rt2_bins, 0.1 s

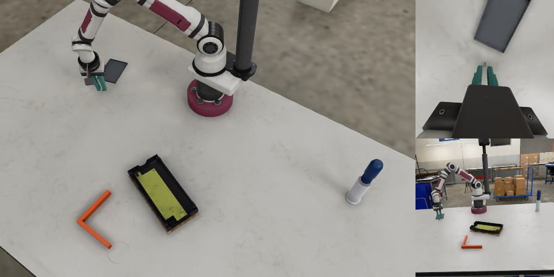R 199 -359 26, -12 -8 -99, -57 82 0, 11. Camera 766 509 1086, -47 -32 -83, -56 83 0

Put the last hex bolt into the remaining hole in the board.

0 128 128 126 128 128 128 220
